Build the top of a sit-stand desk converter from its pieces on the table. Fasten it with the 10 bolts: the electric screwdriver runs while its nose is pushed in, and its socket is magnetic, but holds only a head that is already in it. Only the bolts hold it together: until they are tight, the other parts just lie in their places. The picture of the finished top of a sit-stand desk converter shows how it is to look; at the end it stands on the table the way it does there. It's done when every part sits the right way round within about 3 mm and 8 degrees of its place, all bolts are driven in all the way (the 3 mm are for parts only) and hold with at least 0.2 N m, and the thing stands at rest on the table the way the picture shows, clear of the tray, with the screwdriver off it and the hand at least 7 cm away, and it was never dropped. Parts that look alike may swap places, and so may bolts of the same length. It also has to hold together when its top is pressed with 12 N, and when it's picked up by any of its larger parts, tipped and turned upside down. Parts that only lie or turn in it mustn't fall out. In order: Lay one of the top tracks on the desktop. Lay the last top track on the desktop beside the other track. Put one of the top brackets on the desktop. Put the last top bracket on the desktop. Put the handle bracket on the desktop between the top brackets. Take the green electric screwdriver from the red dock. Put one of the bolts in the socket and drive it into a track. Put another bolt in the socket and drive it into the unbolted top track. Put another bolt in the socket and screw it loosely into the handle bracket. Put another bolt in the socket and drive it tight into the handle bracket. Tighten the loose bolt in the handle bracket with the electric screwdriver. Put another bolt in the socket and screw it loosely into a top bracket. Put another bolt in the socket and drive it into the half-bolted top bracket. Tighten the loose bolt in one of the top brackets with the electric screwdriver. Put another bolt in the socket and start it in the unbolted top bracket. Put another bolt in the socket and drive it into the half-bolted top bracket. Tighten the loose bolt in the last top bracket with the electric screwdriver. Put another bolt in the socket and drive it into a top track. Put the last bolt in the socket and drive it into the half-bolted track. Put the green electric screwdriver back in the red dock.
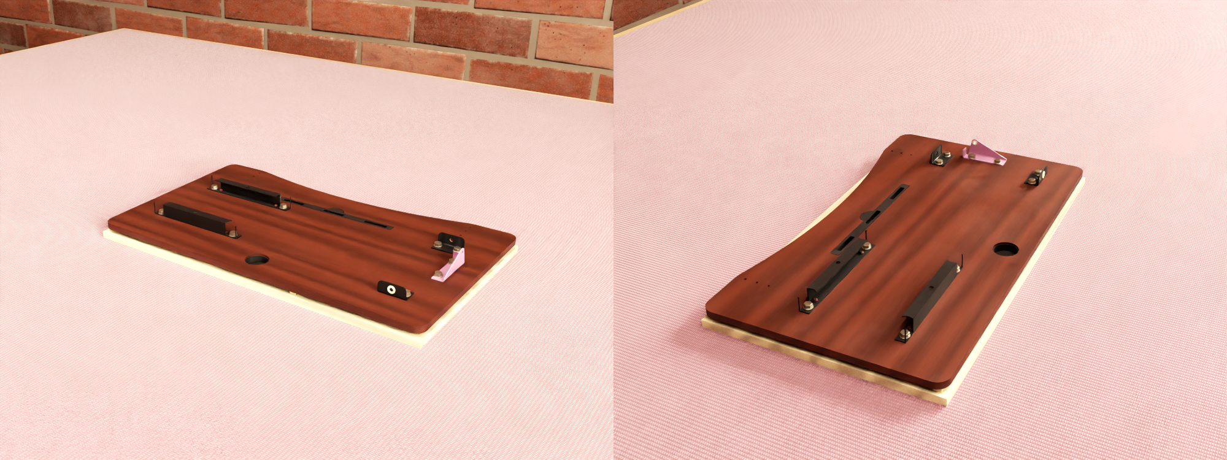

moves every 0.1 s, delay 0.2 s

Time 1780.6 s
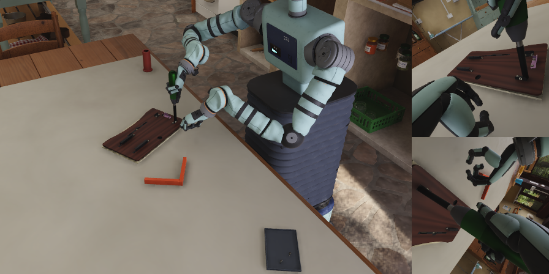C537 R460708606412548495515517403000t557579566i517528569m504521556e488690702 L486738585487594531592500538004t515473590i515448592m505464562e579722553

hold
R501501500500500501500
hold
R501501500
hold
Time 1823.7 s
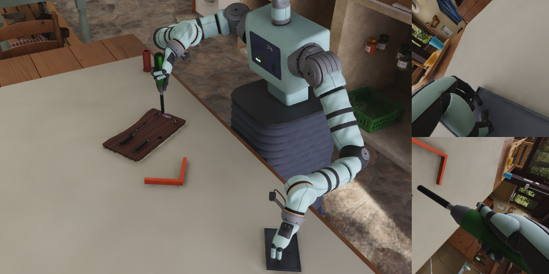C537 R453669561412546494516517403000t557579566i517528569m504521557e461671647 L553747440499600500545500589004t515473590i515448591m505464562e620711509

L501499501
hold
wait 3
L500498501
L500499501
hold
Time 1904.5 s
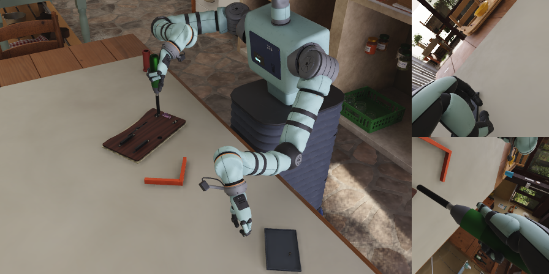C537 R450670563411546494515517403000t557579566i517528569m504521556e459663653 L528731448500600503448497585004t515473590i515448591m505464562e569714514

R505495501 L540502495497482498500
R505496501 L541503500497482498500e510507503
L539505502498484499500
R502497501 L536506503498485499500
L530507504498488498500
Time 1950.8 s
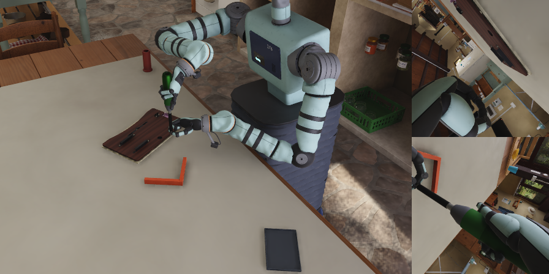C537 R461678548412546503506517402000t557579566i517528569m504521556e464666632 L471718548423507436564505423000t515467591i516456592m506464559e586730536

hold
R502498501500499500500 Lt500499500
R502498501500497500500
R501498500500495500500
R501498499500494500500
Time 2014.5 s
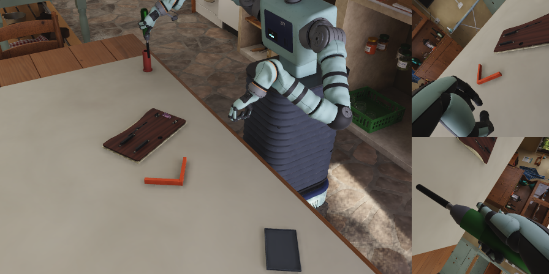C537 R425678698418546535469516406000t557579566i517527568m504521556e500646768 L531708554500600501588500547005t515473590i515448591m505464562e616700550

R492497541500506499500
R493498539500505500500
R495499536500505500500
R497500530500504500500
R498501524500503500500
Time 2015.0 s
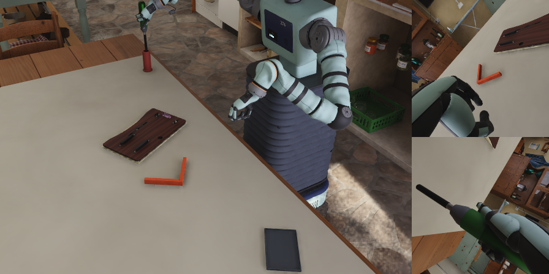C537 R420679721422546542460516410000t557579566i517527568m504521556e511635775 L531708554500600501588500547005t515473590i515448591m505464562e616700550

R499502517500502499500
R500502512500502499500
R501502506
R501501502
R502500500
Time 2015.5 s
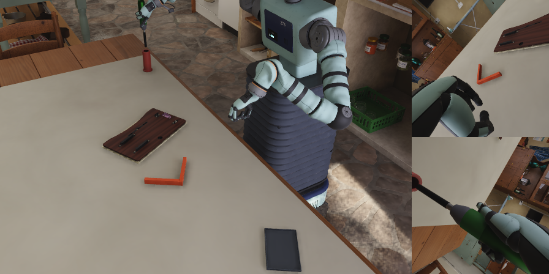C537 R419681732424546546456516412000t557579566i517527568m504521556e515631776 L531708554500600501588500547005t515473590i515448591m505464562e616700550

hold
hold
R502497500
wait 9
R502499499
R502501499
R502505499
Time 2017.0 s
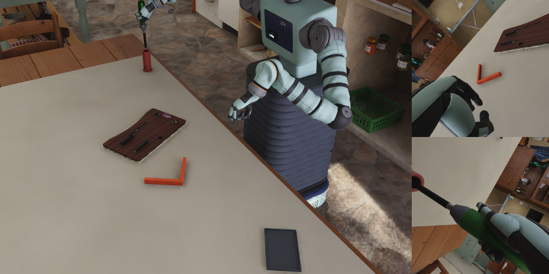C537 R419681732424546546456516412000t557579566i517527568m504521556e515631776 L531708554500600501588500547005t515473590i515448591m505464562e616700550

R502509499
R502513499
R503516499
R503520499
R503522499
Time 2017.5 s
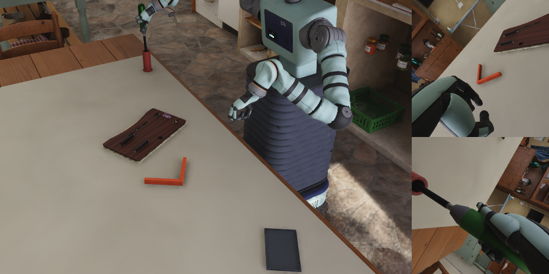C537 R419686732424546546456516412000t557579566i517527568m504521556e514633775 L531708554500600501588500547005t515473590i515448591m505464562e616700550

R502522499
R502520500500500501500
R502518501
R502515500
R502511500
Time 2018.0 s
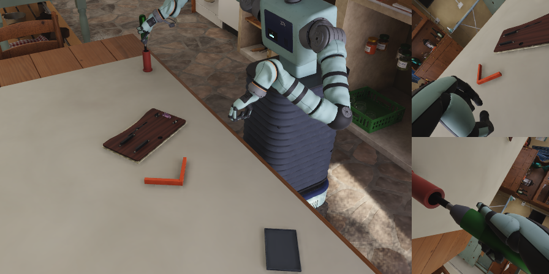C537 R419699731424545546456516412000t557579566i517527568m504521556e510640775 L531708554500600501588500547005t515473590i515448591m505464562e616700550

R502508500
R502505500
R502502500
hold
R502498500
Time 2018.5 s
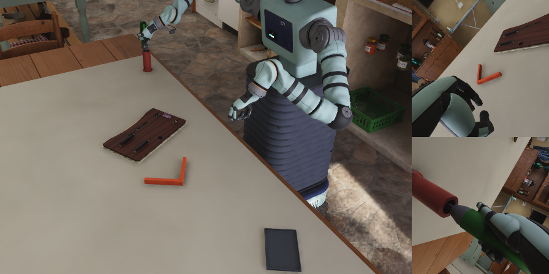C537 R419706731424545546456516412000t557579566i517527568m504521556e509645775 L531708554500600501588500547005t515473590i515448591m505464562e616700550

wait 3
R502498500
R502500500
R502502500
R502502500e497501498
R503502500
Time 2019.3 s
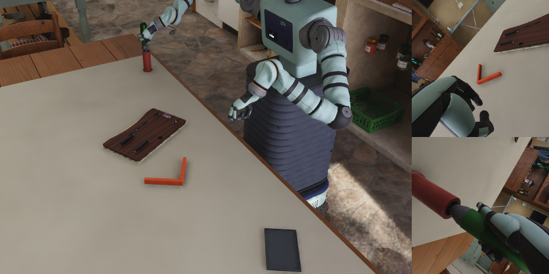C537 R419708731424545546456516412000t557579566i517527568m504521556e508645775 L531708554500600501588500547005t515473590i515448591m505464562e616700550

R503502499
R503502499
Ri500499493
hold
hold
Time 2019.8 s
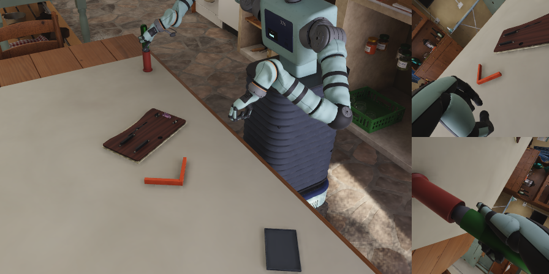C537 R419710731424545546456516412000t557579566i517527568m504521556e508646775 L531708554500600501588500547005t515473590i515448591m505464562e616700550

hold
R501498500i501499495m500503493
Ri501507505m500507509
R502498499i501525517m500523527
Ri501536519m500544533
Ri502533513m500547526
Rt498501500i502523504m500532512
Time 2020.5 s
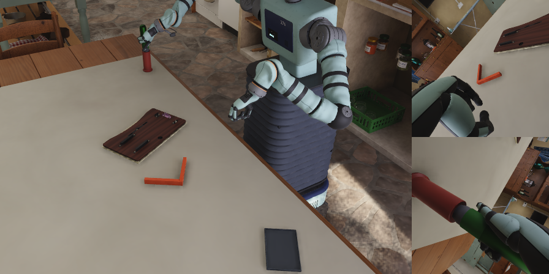C537 R419710732424545546456516412000t556579567i518534576m504526567e508646775 L531708554499600500588500547005t515473590i515448591m505464562e616700550

Ri501510500m500513503
Ri500503500
Ri500499500m500499500
hold
hold
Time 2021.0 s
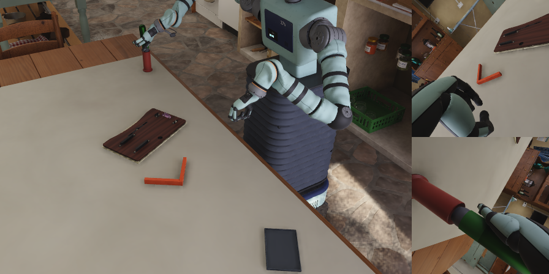C537 R419710731424545546456516412000t554580567i520569588m504571593e508646775 L531708554500600501588500547005t515473590i515448591m505464562e616700550

hold
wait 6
Rt501500500
R502498498
R503498494
R503498489
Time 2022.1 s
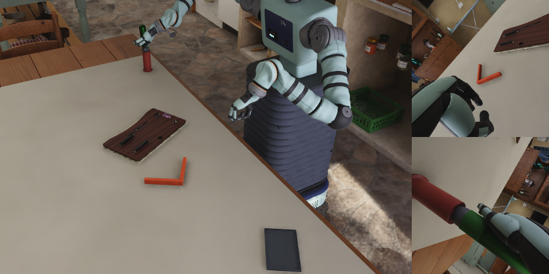C537 R419710731424545546456516412000t554580567i520567588m504570593e508646775 L531708554500600501588500547005t515473590i515448591m505464562e616700550

R504498483t499500500
R506498477
R507498475
R507498476
R506499481
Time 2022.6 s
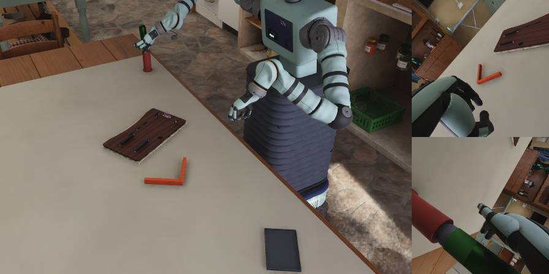C537 R421710722424545546456516412000t554580567i520567588m504570593e505649773 L531708554500600501588500547005t515473590i515448591m505464562e616700550

R504499487
R503498493
hold
hold
hold
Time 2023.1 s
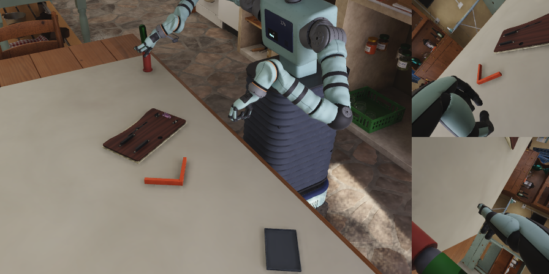C537 R423710714424545546456516412000t554580567i520567588m504570593e502654771 L531708554500600501588500547005t515473590i515448591m505464562e616700550

hold
hold
hold
hold
hold
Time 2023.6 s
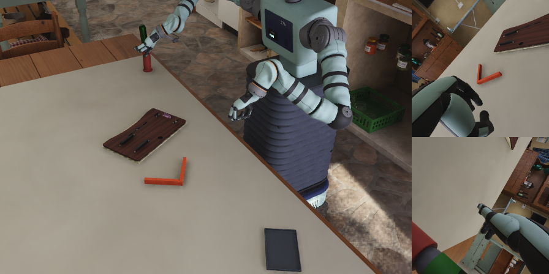C537 R423710714424545546456516412000t554580567i520567588m504570593e502654771 L531708554500600501588500547005t515473590i515448591m505464562e616700550

hold
hold
hold
hold
hold
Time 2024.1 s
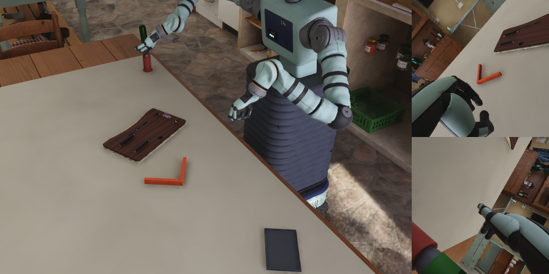C537 R423710714424545546456516412000t554580567i520567588m504570593e502654771 L531708554500600501588500547005t515473590i515448591m505464562e616700550

done
